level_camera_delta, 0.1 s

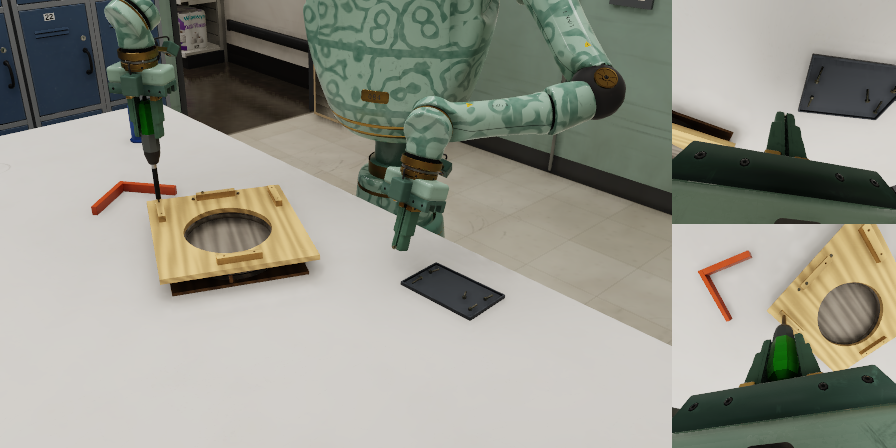R -347 438 1223, 1 100 0, 96 -1 -26, 30. L 112 580 1048, -21 96 -20, 61 -3 -80, 2. Base. Camera 1402, 0 46 89, 100 0 0

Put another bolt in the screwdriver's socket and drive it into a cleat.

R500504500500500500485 L471493526486505512498
